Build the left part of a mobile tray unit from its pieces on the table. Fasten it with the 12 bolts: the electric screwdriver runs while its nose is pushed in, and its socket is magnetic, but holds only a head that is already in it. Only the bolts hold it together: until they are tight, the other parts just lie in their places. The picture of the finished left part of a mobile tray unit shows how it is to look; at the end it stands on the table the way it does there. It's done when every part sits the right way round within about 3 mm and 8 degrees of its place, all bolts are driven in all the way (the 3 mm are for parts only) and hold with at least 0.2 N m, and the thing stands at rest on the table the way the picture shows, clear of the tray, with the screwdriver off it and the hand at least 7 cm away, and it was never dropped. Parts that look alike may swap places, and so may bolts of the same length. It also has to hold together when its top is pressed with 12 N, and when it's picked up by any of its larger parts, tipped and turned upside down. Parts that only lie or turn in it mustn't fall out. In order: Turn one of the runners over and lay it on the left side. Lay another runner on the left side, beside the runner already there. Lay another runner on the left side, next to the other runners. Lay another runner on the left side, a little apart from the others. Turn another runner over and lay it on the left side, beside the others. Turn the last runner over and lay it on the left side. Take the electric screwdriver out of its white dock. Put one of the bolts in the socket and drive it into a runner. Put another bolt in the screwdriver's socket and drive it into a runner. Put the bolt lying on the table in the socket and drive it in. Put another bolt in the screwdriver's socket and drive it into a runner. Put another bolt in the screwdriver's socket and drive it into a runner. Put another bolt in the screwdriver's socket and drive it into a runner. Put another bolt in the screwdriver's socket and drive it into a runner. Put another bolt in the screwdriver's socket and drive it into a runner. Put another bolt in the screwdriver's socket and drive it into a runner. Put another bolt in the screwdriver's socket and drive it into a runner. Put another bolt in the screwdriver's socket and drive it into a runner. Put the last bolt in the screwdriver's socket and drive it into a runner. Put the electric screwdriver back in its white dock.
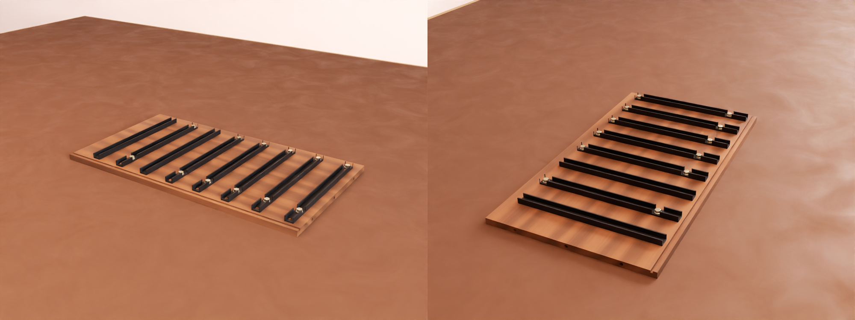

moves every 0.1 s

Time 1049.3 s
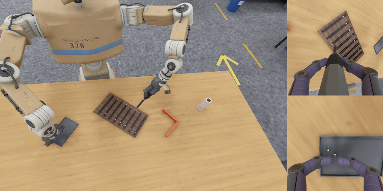C560 R409716297488599506546500589006t500488630i500511630e386624330 L531675349462591480420457457023t500519645i500479646e563598419

R499504503
R499504503499501500500
R498503502
R498502502
hold
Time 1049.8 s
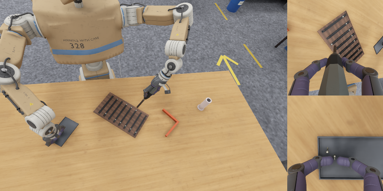C560 R409718297488599505547501588006t500488630i500511630e385626330 L531675349462591480420457457023t500519645i500479646e563598419

R499501501
R499501501
R499501502
R499501502
hold
hold
